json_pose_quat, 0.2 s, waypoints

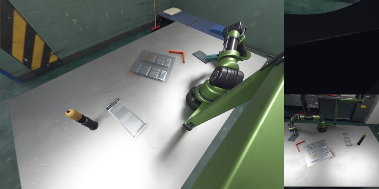R 177 -403 20, 85 42 -33, -44 90 0, 15. Camera 31 455 531, 39 -35 -85, -66 -75 0
{"arm": {"position": [0.177, -0.403, 0.020], "rotation": [0.565, -0.185, 0.793, 0.131], "gripper": 0.015}}

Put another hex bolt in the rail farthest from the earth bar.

{"arm": {"position": [0.177, -0.402, 0.018], "rotation": [0.563, -0.187, 0.794, 0.133], "gripper": 0.010}}
